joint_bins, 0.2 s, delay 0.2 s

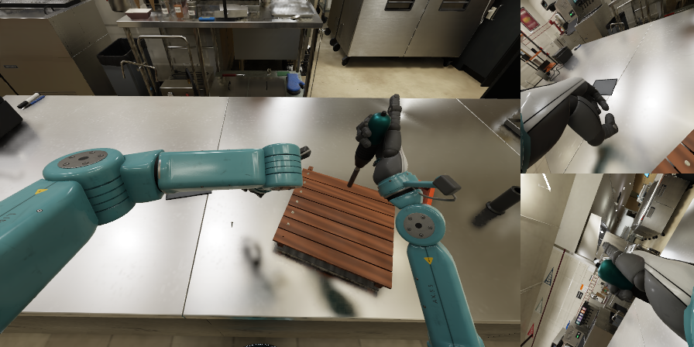R joints 5 13 -1 123 -120 15 -117, 515 -176 346, 46 80 40, 86 -50 1, 0, tips 66 96 78, 20 29 79, 5 25 65. L joints 79 6 -89 92 40 -113 139, 497 25 139, 14 -10 -99, -56 -83 0, 2, tips 18 -35 107, 18 -59 107, 6 -43 74. Torso joints 297. Base. Head 0 48. Camera 151 1 591, 67 0 -74, 0 -100 0

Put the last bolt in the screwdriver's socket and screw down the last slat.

128 127 128 128 127 129 128 0 128 128 128 128 128 128 128 128 128 128 129 128 128 128 128 128 6 128 128 128 128 128 128 128 128 128 128 125 106 148 128 128
